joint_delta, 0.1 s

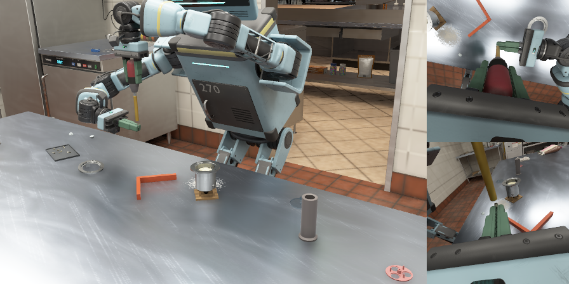R joints 84 49 -66 98 -34 56 -84, 475 -88 166, -18 97 -17, 98 18 0, 2. L joints 144 -3 -88 71 113 -98 76, 472 -80 332, 0 -1 -100, 1 -100 1, 36. Torso joints 375. Base. Camera 1447 1013 630, -74 -58 -34, -61 79 -3

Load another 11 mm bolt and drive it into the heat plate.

R500500500500500500500499 L498503500506499502502490 B500500500
